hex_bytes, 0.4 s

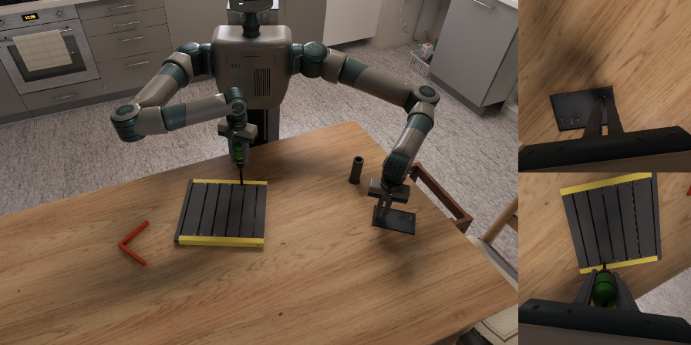R -87 955 1013, 0 100 0, -93 0 38, 37. L 418 1099 858, 0 100 0, -96 0 30, 9. Base. Camera 1114, -1 71 71, 100 2 0

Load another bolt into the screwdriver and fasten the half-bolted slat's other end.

800800800800800800CA9800800800800800800FDB800800800
